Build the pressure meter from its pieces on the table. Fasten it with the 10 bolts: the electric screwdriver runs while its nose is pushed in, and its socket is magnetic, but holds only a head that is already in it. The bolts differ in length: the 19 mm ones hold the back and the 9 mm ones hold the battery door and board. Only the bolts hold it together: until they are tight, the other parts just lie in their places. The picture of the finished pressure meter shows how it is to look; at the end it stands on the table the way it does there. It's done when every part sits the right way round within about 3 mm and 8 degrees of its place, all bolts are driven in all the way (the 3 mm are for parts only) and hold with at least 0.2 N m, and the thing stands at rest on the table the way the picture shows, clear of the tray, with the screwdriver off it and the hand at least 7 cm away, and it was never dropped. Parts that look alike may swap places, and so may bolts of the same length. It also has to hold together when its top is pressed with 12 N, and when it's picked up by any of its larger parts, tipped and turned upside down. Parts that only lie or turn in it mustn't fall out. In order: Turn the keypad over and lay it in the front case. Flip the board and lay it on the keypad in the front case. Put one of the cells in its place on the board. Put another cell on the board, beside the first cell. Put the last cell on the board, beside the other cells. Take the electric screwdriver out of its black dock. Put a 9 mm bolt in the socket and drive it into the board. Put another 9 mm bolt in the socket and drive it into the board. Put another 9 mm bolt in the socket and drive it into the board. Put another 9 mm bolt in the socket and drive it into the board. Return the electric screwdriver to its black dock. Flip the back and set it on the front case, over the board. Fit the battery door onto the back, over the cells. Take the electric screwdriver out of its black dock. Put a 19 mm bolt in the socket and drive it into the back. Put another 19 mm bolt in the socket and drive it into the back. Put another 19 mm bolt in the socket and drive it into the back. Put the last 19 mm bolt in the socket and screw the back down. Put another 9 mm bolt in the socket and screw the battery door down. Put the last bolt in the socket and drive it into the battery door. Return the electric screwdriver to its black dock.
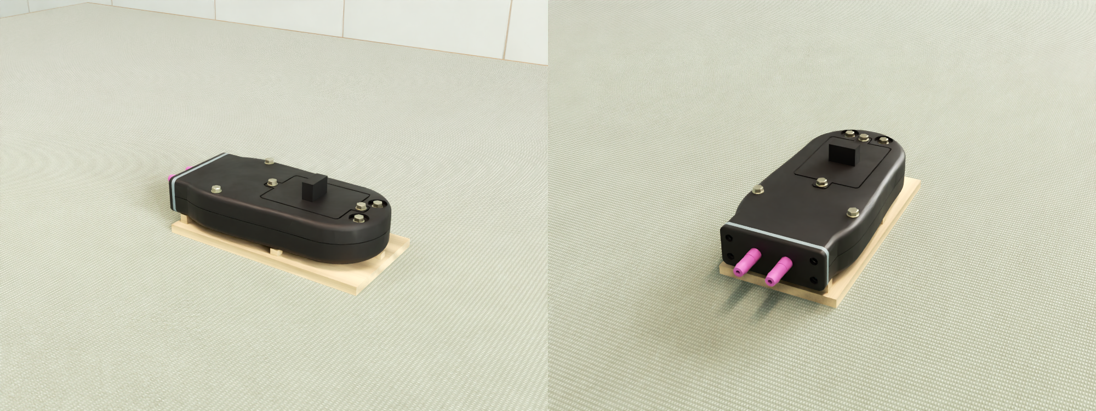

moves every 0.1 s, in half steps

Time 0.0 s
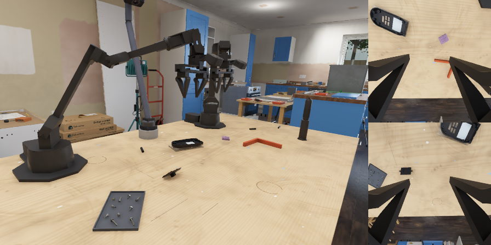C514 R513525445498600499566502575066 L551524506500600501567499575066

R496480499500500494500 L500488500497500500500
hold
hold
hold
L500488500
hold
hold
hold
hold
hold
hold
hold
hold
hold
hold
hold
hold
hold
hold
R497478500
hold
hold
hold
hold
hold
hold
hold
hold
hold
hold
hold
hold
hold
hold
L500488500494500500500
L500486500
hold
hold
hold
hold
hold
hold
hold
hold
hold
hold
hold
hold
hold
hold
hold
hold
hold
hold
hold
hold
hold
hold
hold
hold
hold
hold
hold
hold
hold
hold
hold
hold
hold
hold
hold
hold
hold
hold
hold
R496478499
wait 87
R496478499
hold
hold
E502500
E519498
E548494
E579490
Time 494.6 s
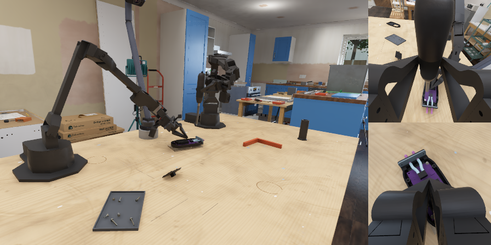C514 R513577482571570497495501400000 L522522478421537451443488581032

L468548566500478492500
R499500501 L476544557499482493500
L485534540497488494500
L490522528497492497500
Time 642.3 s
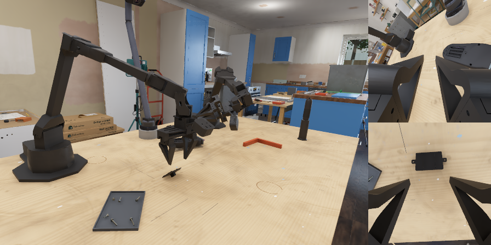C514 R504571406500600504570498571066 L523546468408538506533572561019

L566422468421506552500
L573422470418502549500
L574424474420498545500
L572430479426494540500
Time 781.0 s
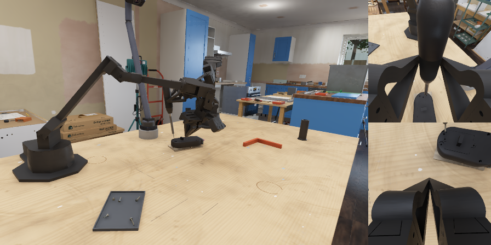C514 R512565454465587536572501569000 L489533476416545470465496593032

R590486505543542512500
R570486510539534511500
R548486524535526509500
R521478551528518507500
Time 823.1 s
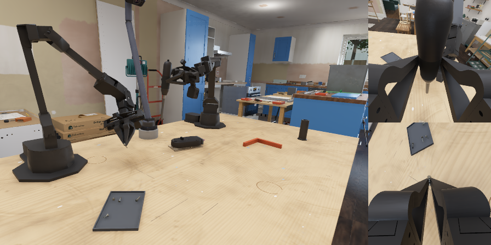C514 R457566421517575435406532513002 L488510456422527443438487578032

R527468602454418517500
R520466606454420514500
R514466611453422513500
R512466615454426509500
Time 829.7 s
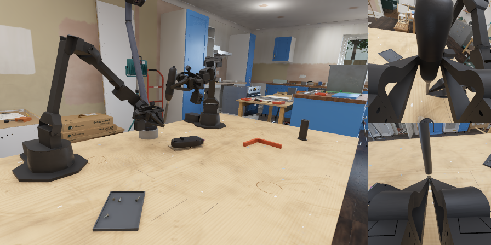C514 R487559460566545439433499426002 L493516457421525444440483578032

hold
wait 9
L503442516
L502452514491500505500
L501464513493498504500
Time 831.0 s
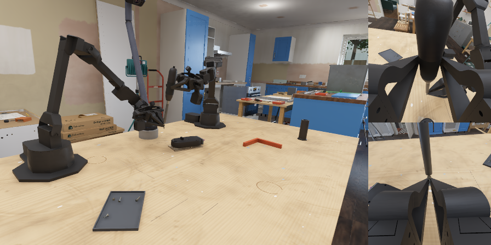C514 R487559460566545439433499426002 L493516458421524444440483578032

L501472510496498504500
R504482502 L500480506
R504482502503500495500 L498484504497500503500
R507480502 L496488504
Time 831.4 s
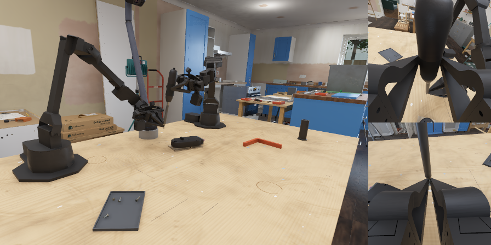C514 R487559460566545439433499426002 L493517458421524444440482578032

R507478502 L494490505
R508474500502498493500 L493488504499504501500
R507470499503494492500 L491482505496508501500
R509468498503486492500 L490482504494516500500
R507468496505474490500 L490480504493526501500
R507466496506464489500 L488478505490536501500
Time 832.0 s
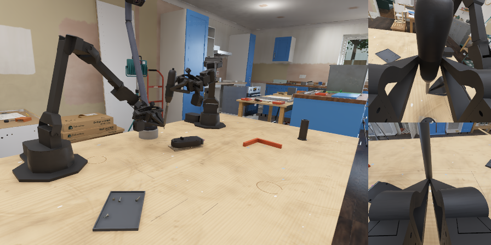C514 R487559460569544443437498422000 L492518458418525449444484581032

R507468496506458489500 L487478506489542502500
R507468496508454491500 L488478508489548502500
R509468498508450491500 L488478508489550502500
R507468499506448489500 L490478509489552502500
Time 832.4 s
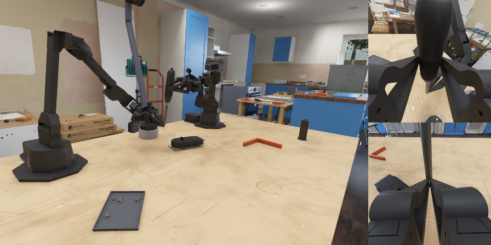C514 R488558460581544461456501410000 L491517459408523468465488593032

R507468499508448488500 L490480509489550502500
R508470500506450489500 L490480509489548502500
R507468502506454489500 L491482511489546502500
R506470500505462490500 L487482512489540499500
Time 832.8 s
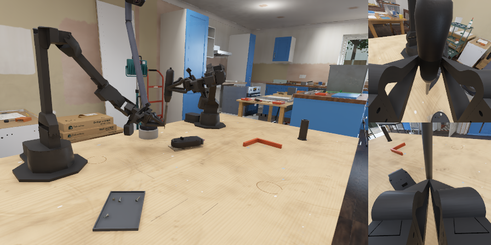C514 R488558460589543484481503402000 L490517460403522492489491599032

R503470500505472490500 L481480514489530497500
R503472497 L476478516491520492500
R502474496505492493500 L472476517492512491500
R502476493503498495500 L473460521489506494500
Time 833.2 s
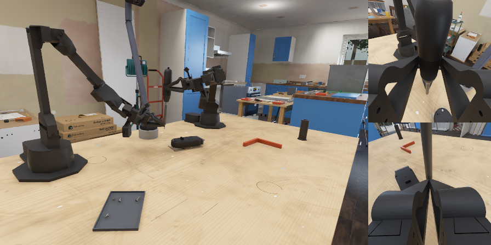C514 R488558460591542495493504400000 L488517461403525503502494600032

R503478492 L479436527487504498500
R502478490504502496500 L483424529
L486422526489502502500
R503476492
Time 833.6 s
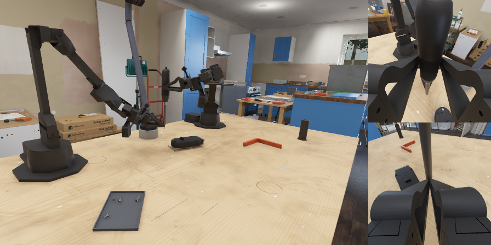C514 R488558459591542496494504400000 L487517461404528503502496600032

L489422526
hold
hold
hold
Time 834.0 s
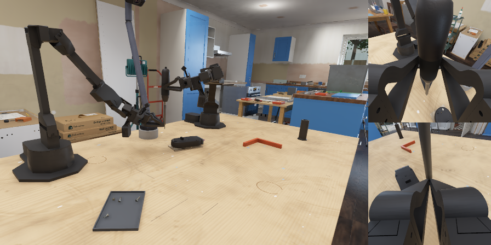C514 R488558459591542496494504400000 L487517461404528503502496600032

hold
hold
hold
hold
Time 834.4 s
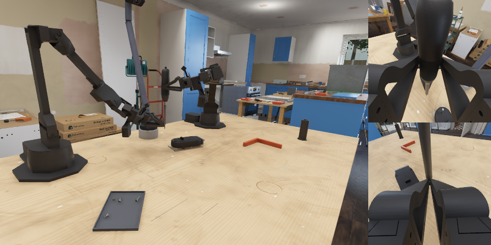C514 R488558459591542496493504400001 L487517461404528503502496600032

hold
hold
hold
hold
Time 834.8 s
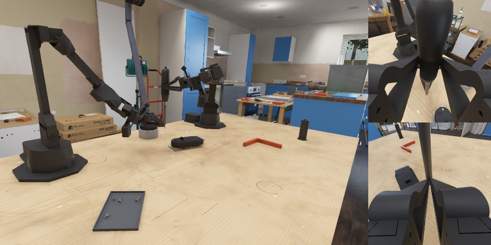C514 R488558459591542496494504400001 L487517461404528503502496600032

hold
hold
hold
hold
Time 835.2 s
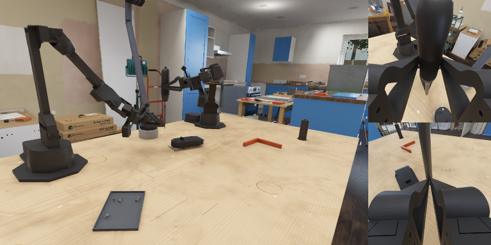C514 R488558459591542496494504400001 L487517461404528503502496600032

hold
hold
R504480496 L493432522
R504482499 L496444514491500505500
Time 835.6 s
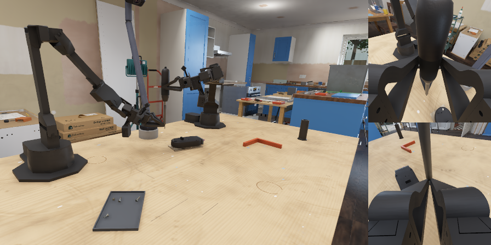C514 R488558459591542496494504400001 L486517461404528503502496600032

R505482503503500495515 L499452511
hold
hold
hold
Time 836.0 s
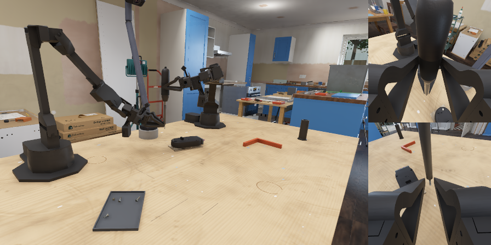C514 R488558459591542496494504400014 L486517461404528503502496600032

hold
hold
hold
hold
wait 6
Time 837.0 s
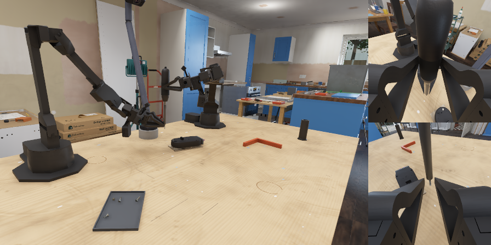C514 R488558459591542496494504400016 L486517461404528503502496600032

hold
hold
hold
hold
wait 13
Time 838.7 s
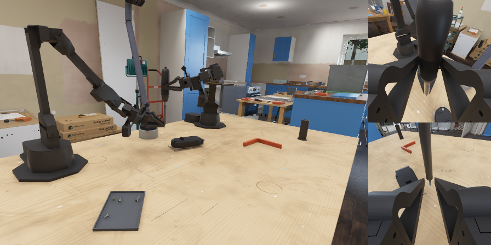C514 R488558459591542496494504400016 L486517461404528503502496600032

hold
hold
hold
hold
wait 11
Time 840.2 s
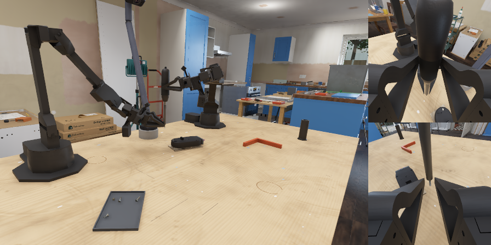C514 R488558459591542496494504400016 L486517461404528503502496600032

hold
hold
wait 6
R489484502 L500452508
R470482503 L500454506493500504500
